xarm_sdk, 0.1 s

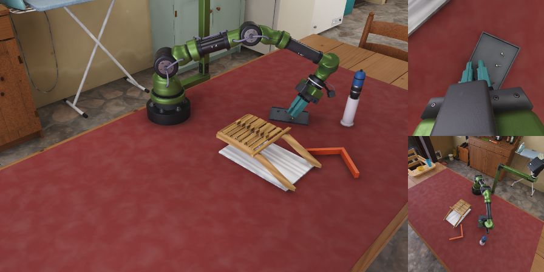R 354 317 33, -22 -51 -83, -91 41 0, 13. Camera 985 -755 771, -59 56 -58, 69 73 1
arm.set_servo_cartesian([354.2, 317.2, 33.2, -179.7, -33.5, -114.2])
arm.set_gripper_position(113)

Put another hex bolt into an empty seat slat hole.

arm.set_servo_cartesian([352.8, 315.8, 24.2, -179.6, -33.6, -113.5])
